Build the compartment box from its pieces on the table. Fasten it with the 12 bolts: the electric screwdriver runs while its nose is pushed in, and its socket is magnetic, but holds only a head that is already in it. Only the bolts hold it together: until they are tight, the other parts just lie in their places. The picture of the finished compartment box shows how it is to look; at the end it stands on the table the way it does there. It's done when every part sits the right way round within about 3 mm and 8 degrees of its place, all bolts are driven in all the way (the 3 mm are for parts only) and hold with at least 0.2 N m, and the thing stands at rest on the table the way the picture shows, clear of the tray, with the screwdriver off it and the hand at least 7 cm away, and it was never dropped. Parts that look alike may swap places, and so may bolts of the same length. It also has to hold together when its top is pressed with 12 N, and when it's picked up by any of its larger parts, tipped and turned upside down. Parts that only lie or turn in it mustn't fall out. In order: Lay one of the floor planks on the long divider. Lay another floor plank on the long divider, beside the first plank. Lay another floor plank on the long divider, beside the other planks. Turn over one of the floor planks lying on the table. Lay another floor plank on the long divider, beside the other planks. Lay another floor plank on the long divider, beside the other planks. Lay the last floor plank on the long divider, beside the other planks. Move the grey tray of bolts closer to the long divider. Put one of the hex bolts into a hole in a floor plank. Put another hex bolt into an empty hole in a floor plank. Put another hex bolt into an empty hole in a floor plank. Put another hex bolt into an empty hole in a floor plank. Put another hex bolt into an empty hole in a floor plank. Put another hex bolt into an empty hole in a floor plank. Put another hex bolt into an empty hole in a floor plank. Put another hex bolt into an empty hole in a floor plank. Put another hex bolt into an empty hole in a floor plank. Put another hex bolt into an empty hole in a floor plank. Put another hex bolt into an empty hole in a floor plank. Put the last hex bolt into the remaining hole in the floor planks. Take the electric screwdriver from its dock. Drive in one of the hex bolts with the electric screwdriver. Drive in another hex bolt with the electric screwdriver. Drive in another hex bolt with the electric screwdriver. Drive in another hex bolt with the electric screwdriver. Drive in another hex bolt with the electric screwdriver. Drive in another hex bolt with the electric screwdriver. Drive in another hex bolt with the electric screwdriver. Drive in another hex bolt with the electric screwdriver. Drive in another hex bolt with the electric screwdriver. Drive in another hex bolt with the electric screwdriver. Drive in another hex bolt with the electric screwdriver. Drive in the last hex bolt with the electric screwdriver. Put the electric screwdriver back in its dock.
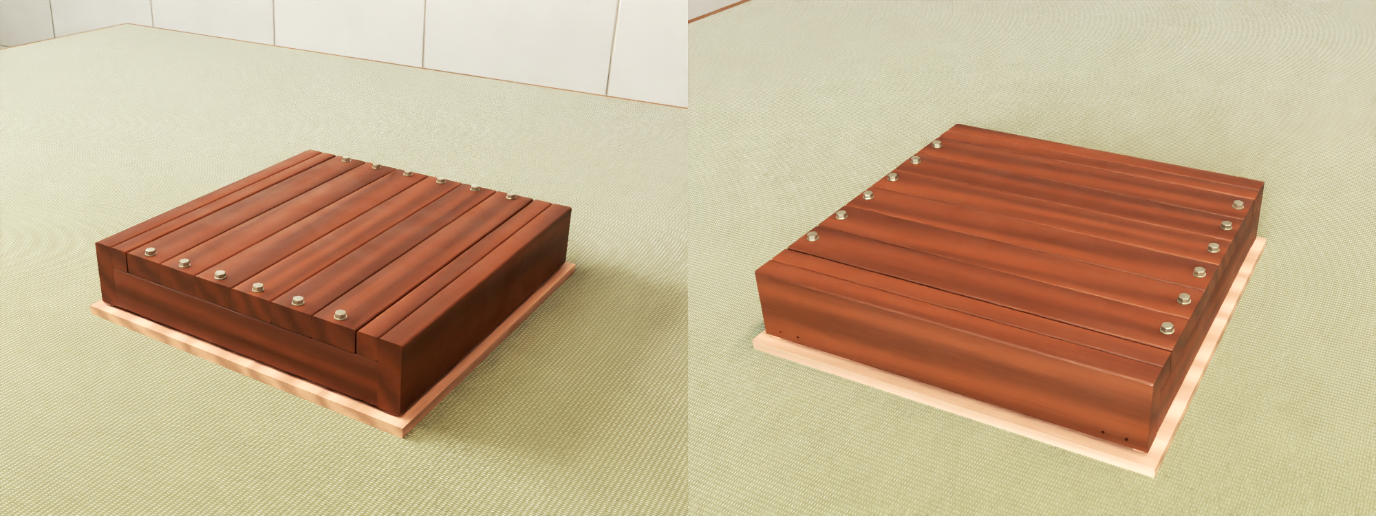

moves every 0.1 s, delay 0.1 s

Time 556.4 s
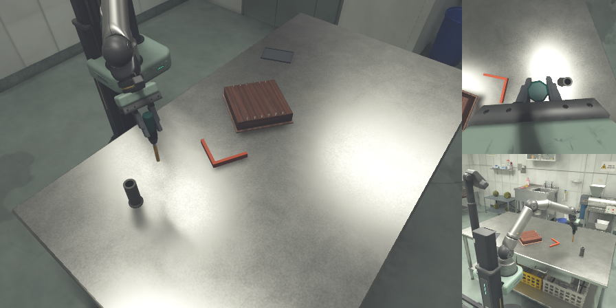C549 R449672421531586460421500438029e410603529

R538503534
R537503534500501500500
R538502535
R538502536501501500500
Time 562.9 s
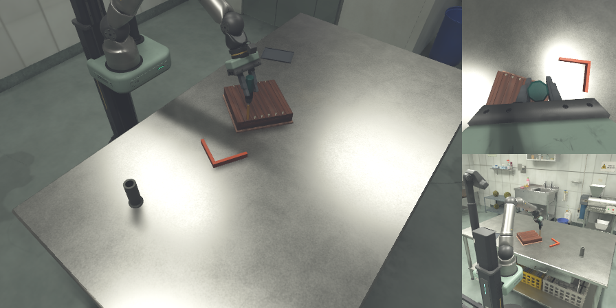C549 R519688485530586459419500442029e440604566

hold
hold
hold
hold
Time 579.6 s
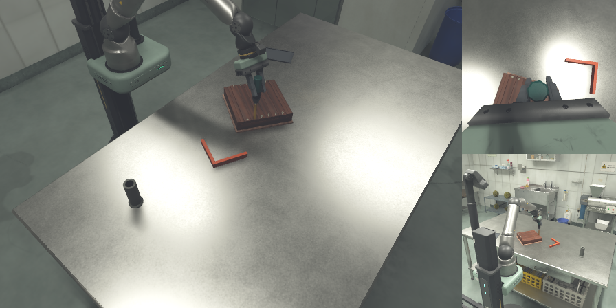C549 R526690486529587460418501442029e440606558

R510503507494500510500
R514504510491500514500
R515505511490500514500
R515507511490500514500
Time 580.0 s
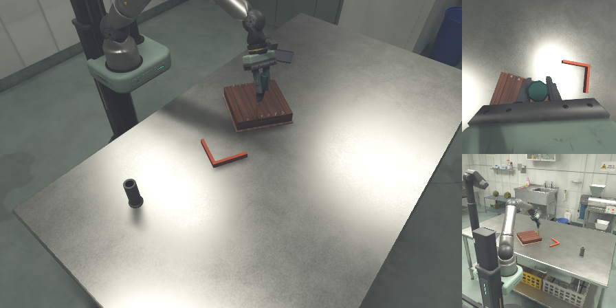C549 R532690490513585449420478444029e450613566

R514507509491500514500
R509501506494500509500
R503492502
R499486498502500496500
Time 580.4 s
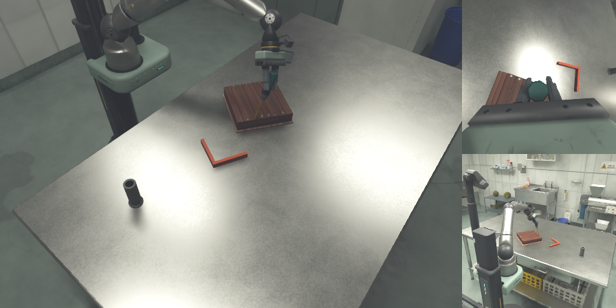C549 R536689493502581441424463447029e457621569

R497488496506500490500
R495491493510500486500
R494491491512500484500
R494493491511499485500
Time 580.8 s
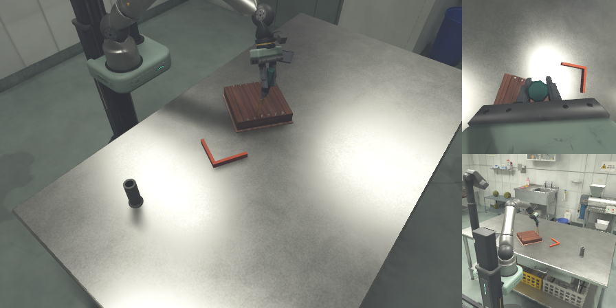C549 R535686491516585450419482444029e451615566

R495494493508499488500
R497496496505500493500
hold
hold
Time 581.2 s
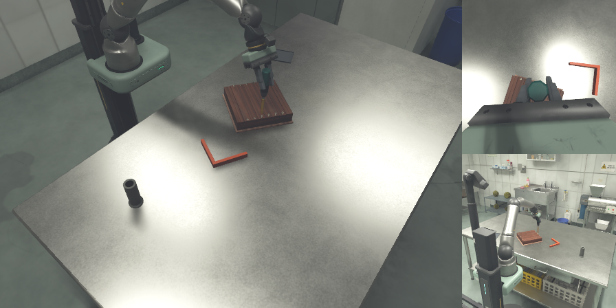C549 R533684488529587460418500442029e443608559

hold
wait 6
R500501500
R500504500
R500507500
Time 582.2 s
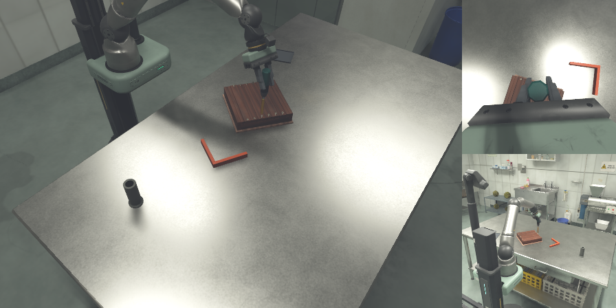C549 R533684488529587460418500442029e443608559

R500508500
R500507500
R500507500
R500507500
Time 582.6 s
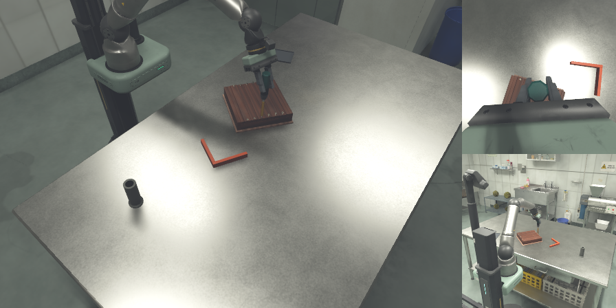C549 R533687488529587460418500442029e444609559

hold
hold
hold
R500504500
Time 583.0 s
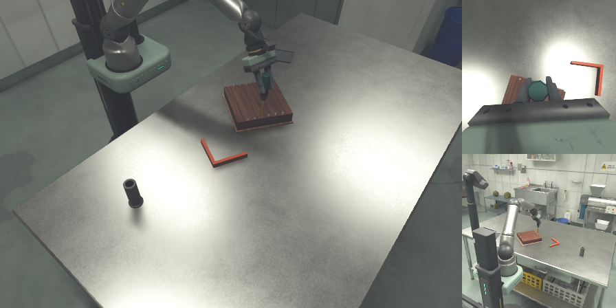C549 R533688488529587460418500442029e444609559

hold
R500505500
hold
hold
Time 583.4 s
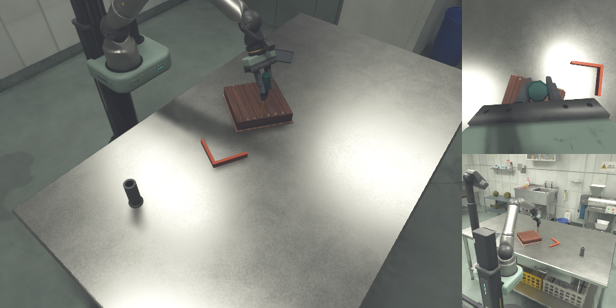C549 R533688488529587460418500442029e444609559

hold
R500505500
hold
R500505500
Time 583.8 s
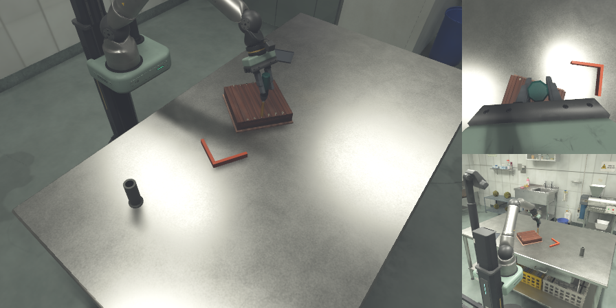C549 R533688488529587459419500442029e444609559

hold
hold
R500505500
hold
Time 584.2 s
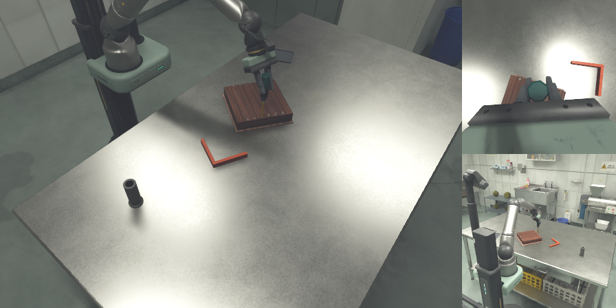C549 R533688488529587459419500442029e444609559

hold
hold
hold
R500505500
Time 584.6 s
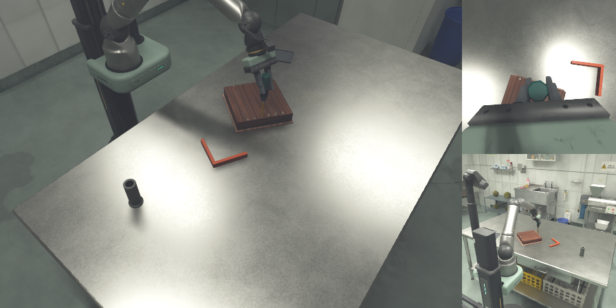C549 R533688488529587459419500442029e444609559

hold
hold
hold
hold
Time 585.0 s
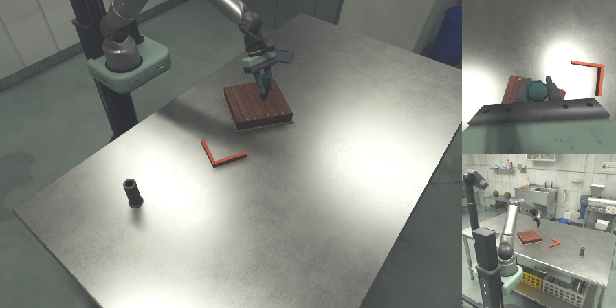C549 R533689488529587459419500442029e444609559

hold
hold
hold
hold
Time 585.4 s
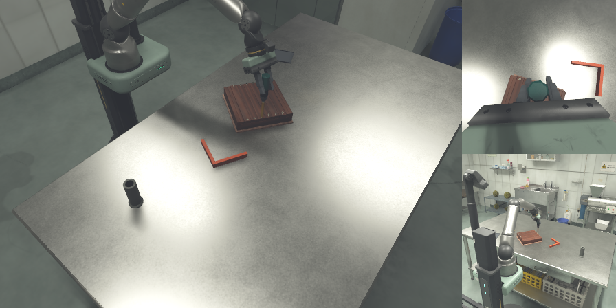C549 R533689488529587459419500442029e444609559

hold
hold
hold
R500505500
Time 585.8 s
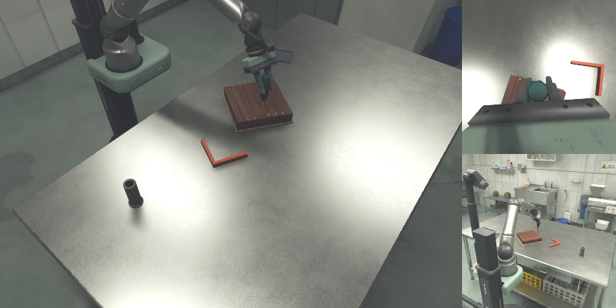C549 R533689488529587459419500442029e444609559

hold
hold
hold
hold
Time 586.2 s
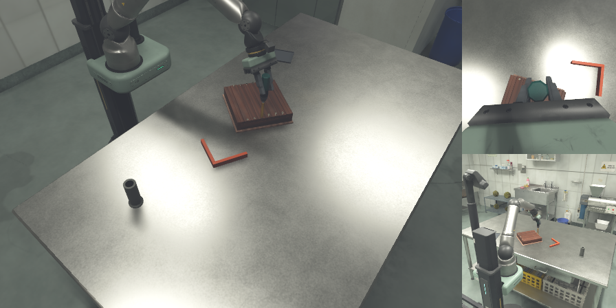C549 R533689488529587459419500442029e444609559

hold
R500505500
hold
hold
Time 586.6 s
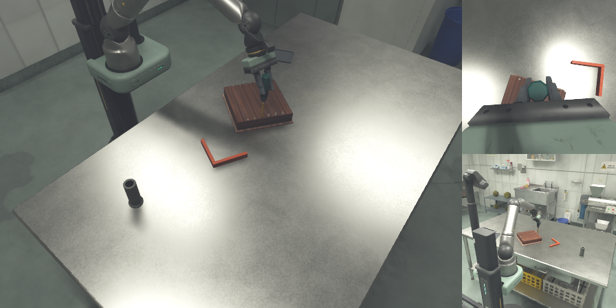C549 R533689488529587459419500442029e444609559

hold
hold
R500505500
hold
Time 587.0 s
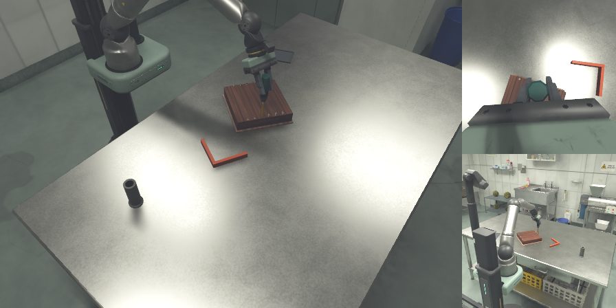C549 R533689488529587459419500442029e444609559

hold
hold
R500505500
hold
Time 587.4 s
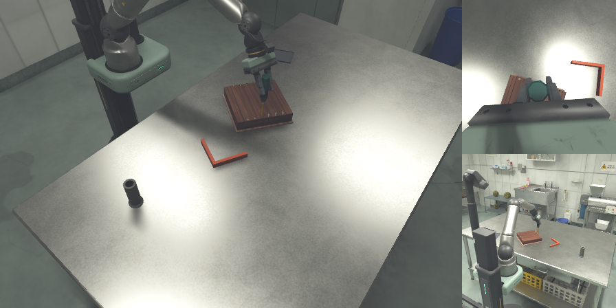C549 R533689488529587459419500442029e444610559

hold
R500505500
hold
hold
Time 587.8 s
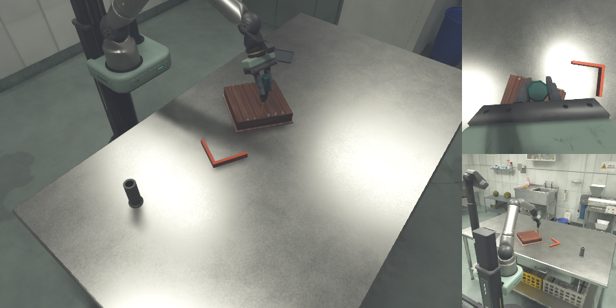C549 R533690488529587460419500442029e444609559

hold
hold
hold
R500505500
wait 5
Re500501495
R504505502498500504500
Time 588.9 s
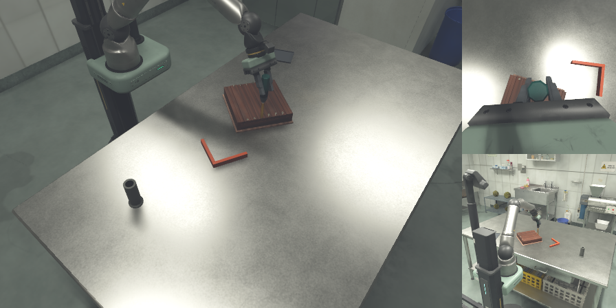C549 R533690488529587459419500442029e444609558

R510503506495500509500
R514504509492500513500
R516506511490500514500
R515507511490500514500
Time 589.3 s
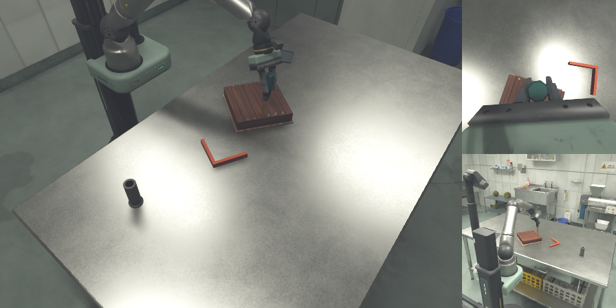C549 R538690491516586451420483443029e454618564

R514508510490500513500
R510503507493500509500
R505494503
R499488499502500497500
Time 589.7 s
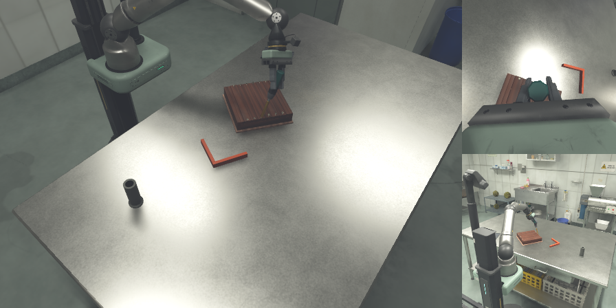C549 R543691495502581441424463447029e461626567

R496486496506500491500
R495490493509500487500
R494490490511500484500
R494491491511500485500
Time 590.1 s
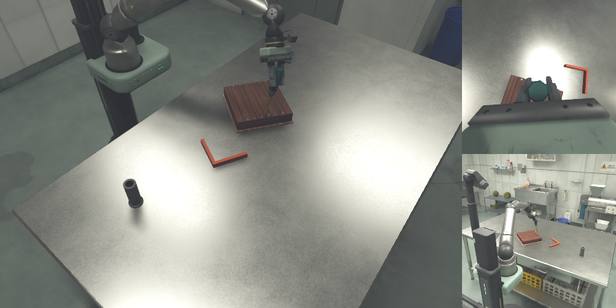C549 R542686493512584447420476444029e456620564

R495493492509500488500
R497497495506500492500
hold
hold
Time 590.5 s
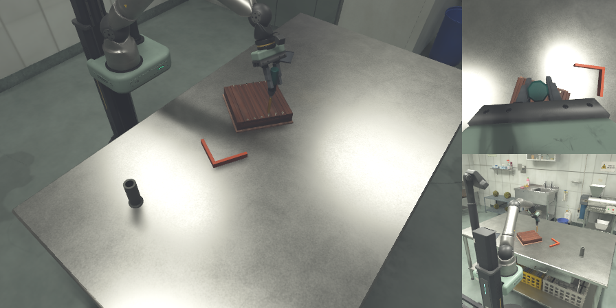C549 R540684490528587459418499443029e447612558

hold
R500499500
hold
hold
hold
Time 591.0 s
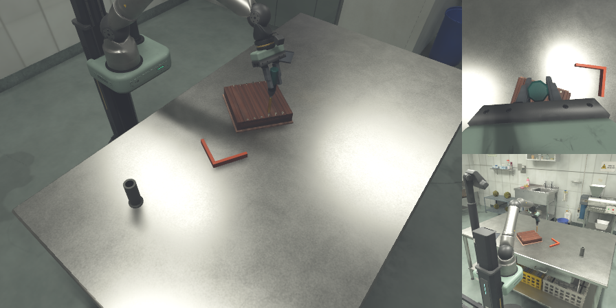C549 R540684490528587459418500443029e447612558

hold
R500502500
R500505500
R500507500
R500508500
R500508500
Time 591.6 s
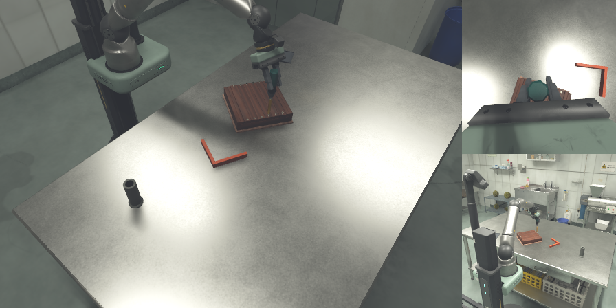C549 R540686490528587459418500443029e447613558

R500507500
R499508500
hold
hold
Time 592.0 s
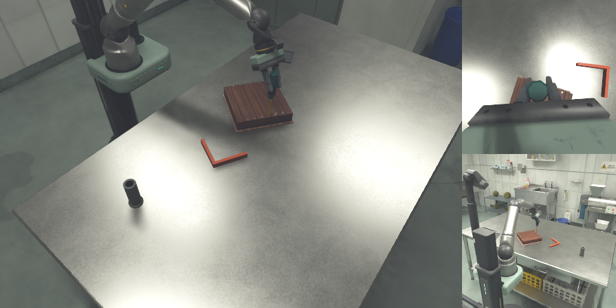C549 R540688490529587459418500443029e448613558

hold
hold
hold
hold
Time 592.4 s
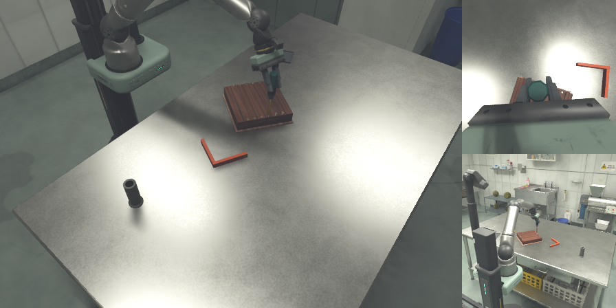C549 R540688490529587459418500443029e448613558

R500505500
hold
hold
hold
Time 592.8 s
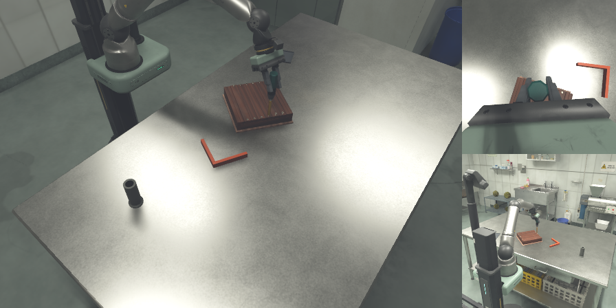C549 R540688490529587459418500443029e448613558

R500505499
hold
hold
hold
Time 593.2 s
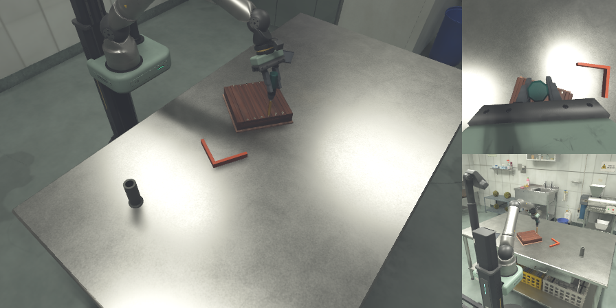C549 R540688490528587459418500443029e448613558

R500505500
hold
hold
hold
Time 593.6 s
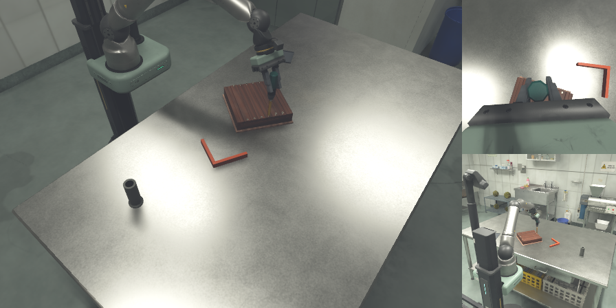C549 R540688490528587459418500443029e448613558

hold
hold
R499505500
hold
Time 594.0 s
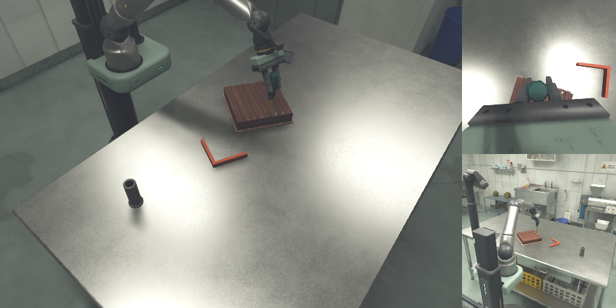C549 R540688490528587459418500443029e448613558

hold
hold
hold
hold
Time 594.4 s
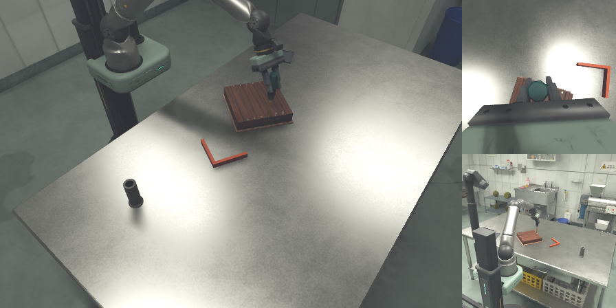C549 R540688490529587459418500443029e448613558

hold
hold
hold
hold
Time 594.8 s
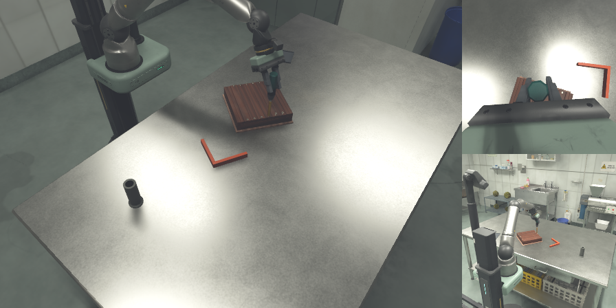C549 R540689490529587459418500443029e448613558

hold
R500505500
hold
hold
